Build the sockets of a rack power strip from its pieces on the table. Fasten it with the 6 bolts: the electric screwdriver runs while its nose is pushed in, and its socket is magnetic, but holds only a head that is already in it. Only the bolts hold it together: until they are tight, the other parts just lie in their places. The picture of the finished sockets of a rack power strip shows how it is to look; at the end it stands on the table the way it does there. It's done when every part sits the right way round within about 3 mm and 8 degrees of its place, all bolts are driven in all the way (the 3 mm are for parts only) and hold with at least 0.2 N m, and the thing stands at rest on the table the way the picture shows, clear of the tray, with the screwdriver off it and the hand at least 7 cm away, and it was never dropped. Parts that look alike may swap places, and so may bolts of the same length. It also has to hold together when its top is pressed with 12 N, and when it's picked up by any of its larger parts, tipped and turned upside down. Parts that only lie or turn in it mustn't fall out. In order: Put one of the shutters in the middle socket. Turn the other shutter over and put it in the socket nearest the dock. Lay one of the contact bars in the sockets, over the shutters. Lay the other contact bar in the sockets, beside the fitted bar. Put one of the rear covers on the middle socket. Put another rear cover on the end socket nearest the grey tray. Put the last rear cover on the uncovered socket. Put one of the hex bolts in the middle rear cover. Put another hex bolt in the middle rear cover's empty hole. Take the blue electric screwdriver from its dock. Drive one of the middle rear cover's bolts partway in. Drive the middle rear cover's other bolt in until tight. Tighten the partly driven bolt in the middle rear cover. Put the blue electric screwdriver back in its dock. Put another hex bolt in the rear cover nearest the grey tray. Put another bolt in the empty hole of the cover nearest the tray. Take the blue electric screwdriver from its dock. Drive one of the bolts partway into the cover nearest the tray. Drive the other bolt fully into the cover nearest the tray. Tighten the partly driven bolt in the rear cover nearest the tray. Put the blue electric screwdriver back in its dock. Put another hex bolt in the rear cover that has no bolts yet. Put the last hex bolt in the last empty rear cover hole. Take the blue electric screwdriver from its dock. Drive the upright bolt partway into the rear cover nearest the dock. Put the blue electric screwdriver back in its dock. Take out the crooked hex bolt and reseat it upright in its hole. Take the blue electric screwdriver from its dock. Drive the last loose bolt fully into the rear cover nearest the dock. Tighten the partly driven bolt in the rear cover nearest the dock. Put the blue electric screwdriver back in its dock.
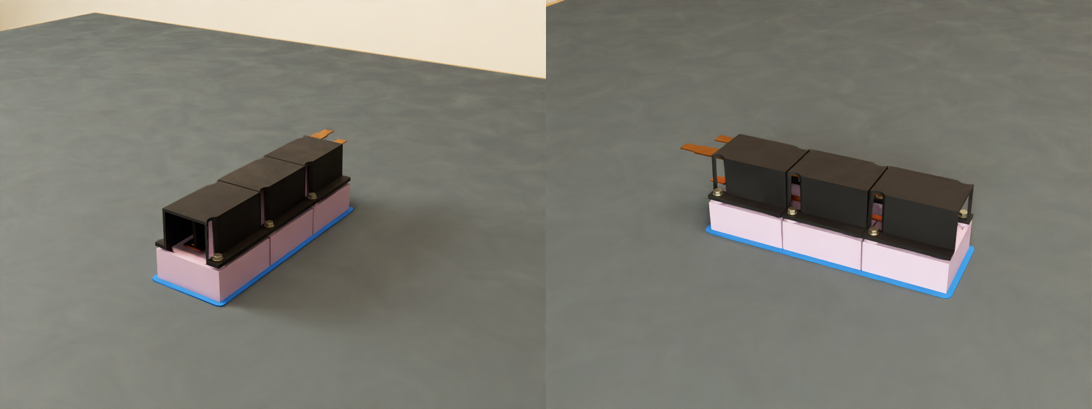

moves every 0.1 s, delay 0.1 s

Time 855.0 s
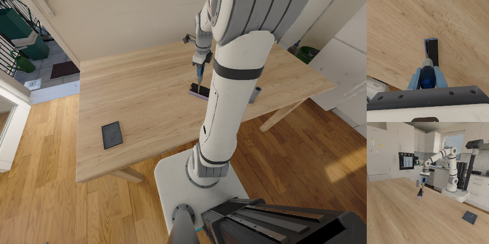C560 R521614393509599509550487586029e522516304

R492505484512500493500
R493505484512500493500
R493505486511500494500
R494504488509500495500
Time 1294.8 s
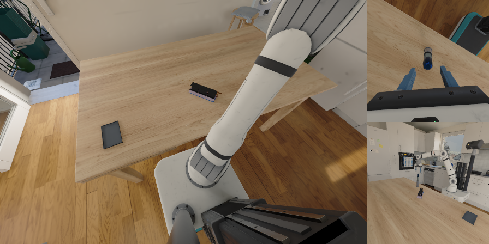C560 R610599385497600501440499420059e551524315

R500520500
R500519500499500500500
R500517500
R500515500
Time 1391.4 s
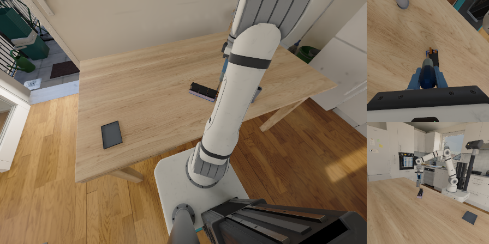C560 R556611397490599494450490414029e534521317

hold
hold
hold
hold
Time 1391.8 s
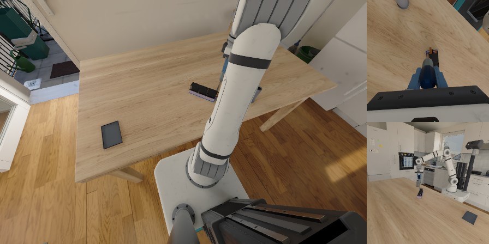C560 R556611397490599494450490414029e534521317

R498499498500500499500
R494499494503500496500
R491499491506499494500
R492499491505499495500
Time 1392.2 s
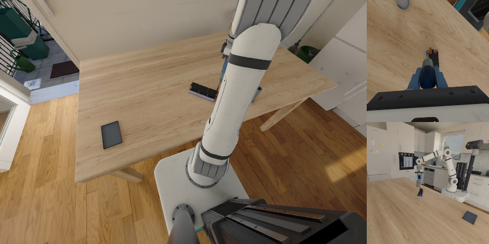C560 R555611396493600497449493414029e533520315

R496498496
hold
hold
hold
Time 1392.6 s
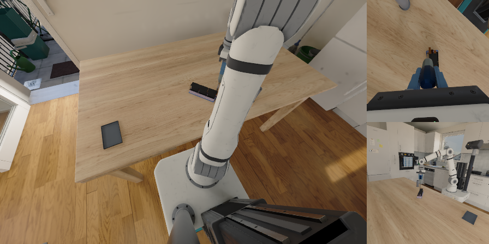C560 R553611394497600501450499413029e530518310

hold
hold
hold
hold
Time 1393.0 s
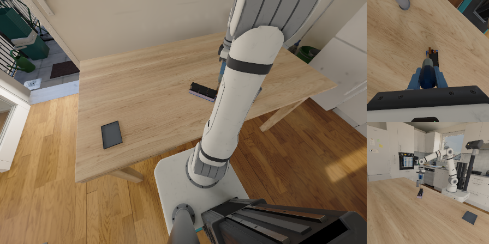C560 R553611394497600501450499413029e530518310

hold
hold
hold
hold
hold
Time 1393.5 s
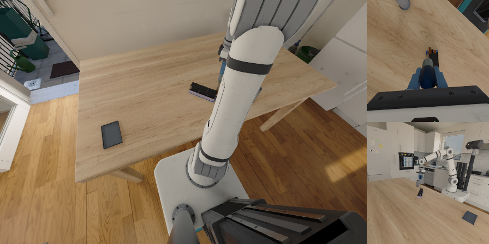C560 R553611394497600501450499413029e530518311

hold
hold
hold
hold
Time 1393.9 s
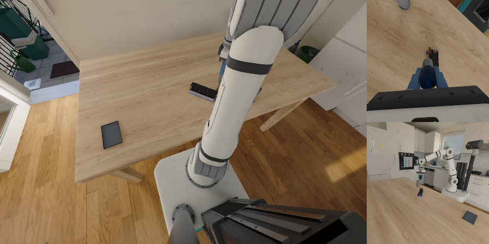C560 R553611394497600501450499413029e530518311

hold
hold
hold
hold
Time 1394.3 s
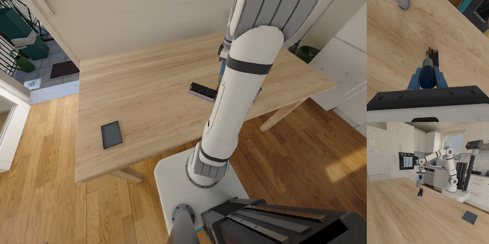C560 R553611394497600501450499413029e530518310

hold
hold
hold
hold
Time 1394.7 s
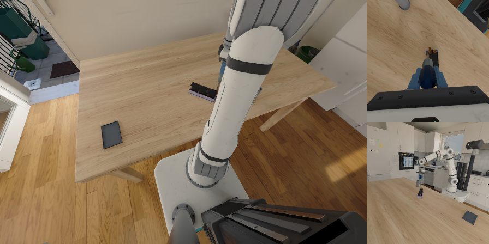C560 R553611394497600501450499413029e530518310

hold
hold
hold
hold
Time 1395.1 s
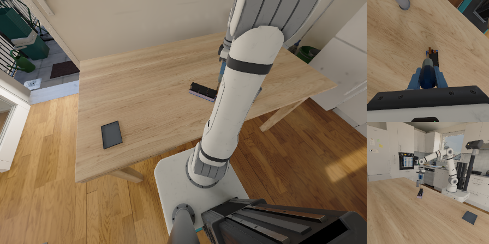C560 R553611394497600501450499413029e530518311

hold
hold
hold
hold
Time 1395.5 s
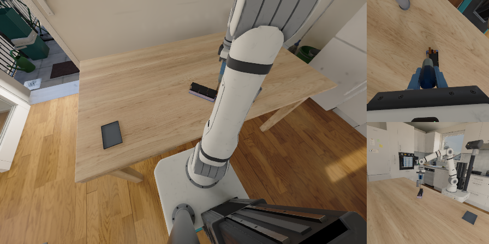C560 R553611394497600501450499413029e530518311

hold
hold
hold
hold
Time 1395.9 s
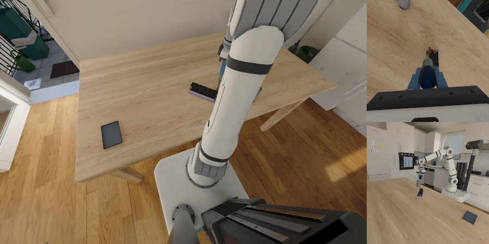C560 R553611394497600501450499413029e530518311

hold
hold
hold
hold
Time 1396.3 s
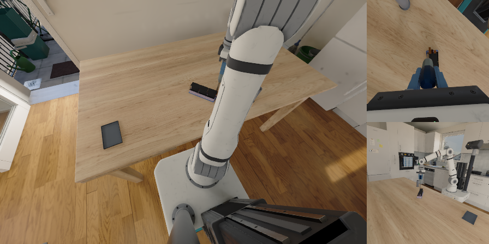C560 R553611394497600501450499413029e530518310

hold
hold
hold
hold
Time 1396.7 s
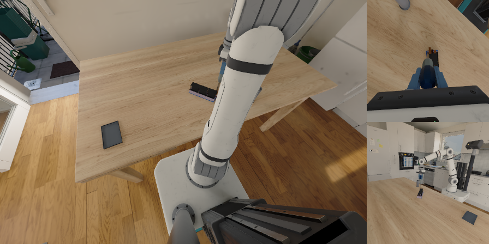C560 R553611394497600501450499413029e530518311

hold
hold
hold
hold
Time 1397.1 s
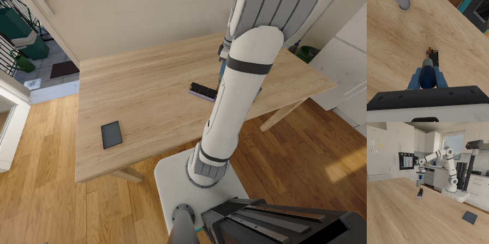C560 R553611394497600501450499413029e530518310

hold
hold
hold
hold
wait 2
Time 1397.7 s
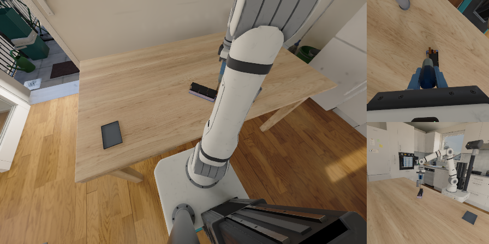C560 R553611394497600501450499413029e530518311

hold
hold
hold
hold
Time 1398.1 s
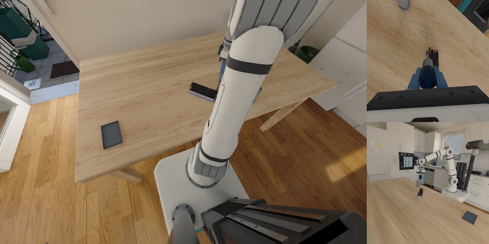C560 R553611394497600501450499413029e530518310

hold
hold
hold
hold
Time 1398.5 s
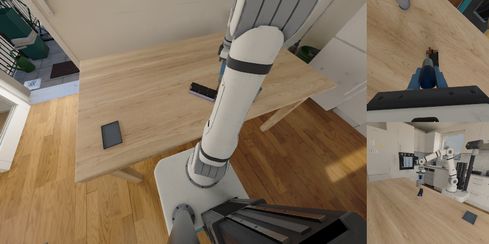C560 R553611394497600501450499413029e530518311

hold
hold
hold
hold
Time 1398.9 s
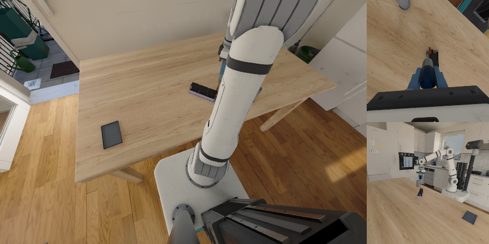C560 R553611394497600501450499413029e530518310

hold
hold
hold
hold
hold
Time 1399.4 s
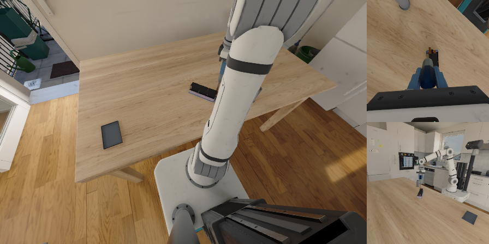C560 R553611394497600501450499413029e530518310

hold
hold
hold
hold
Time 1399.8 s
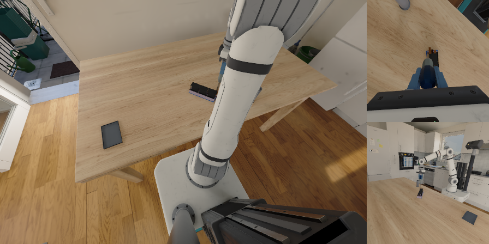C560 R553611394497600501450499413029e530518311

hold
hold
hold
hold
hold
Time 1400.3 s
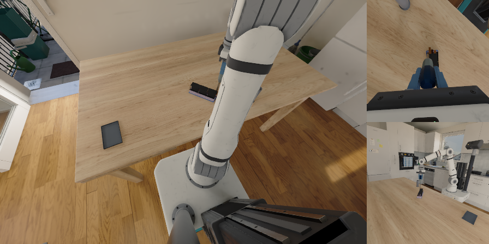C560 R553611394497600501450499413029e530518310

hold
hold
hold
hold
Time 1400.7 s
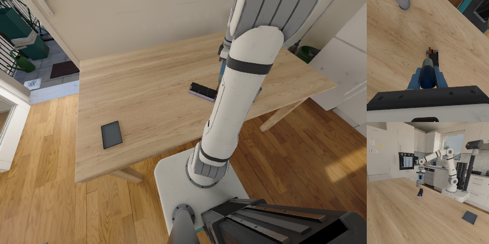C560 R553611394497600501450499413029e530518310

hold
hold
hold
hold
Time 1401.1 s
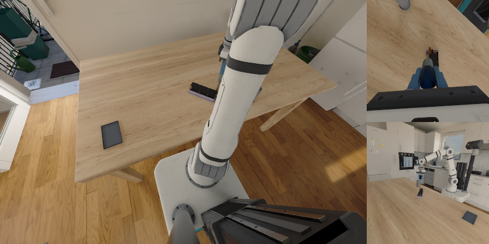C560 R553611394497600501450499413029e530518310

hold
hold
hold
hold
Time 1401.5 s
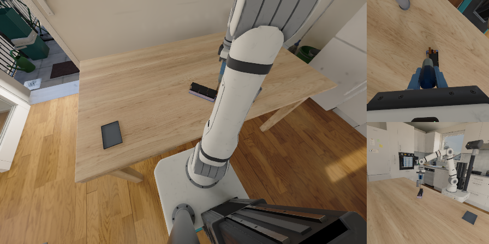C560 R553611394497600501450499413029e530518311

hold
hold
hold
hold
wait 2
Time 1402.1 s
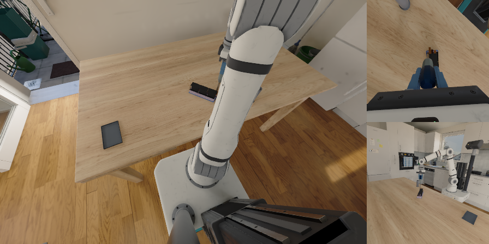C560 R553611394497600501450499413029e530518311

hold
hold
hold
hold
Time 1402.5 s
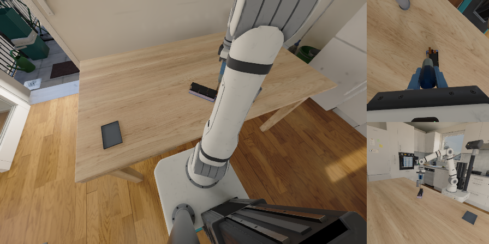C560 R553611394497600501450499413029e530518310

hold
hold
hold
hold
hold
